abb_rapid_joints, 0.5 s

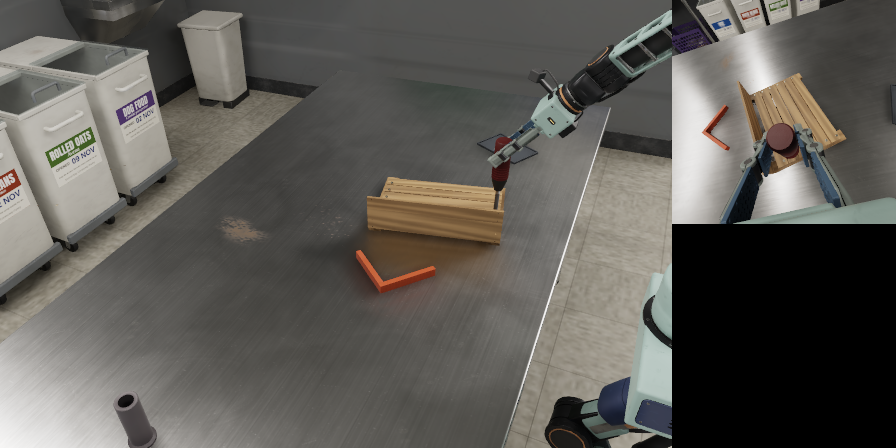R joints 96 27 44 116 36 27 -89, 427 -359 201, 64 1 -77, 1 -100 -1, 36. Torso joints 307. Base. Camera 194 787 859, 41 -69 -59, -88 -46 -6
MoveAbsJ [95.9,26.7,44.1,116.2,36.5,26.6,-88.9], vmax, fine, tool0;
g_MoveTo 36.1;
Set_torso [306.5];
Set_base [0.0,0.0,0.0];

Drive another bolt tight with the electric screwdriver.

MoveAbsJ [95.4,27.0,43.7,116.3,36.1,26.2,-88.8], vmax, fine, tool0;
g_MoveTo 0.0;
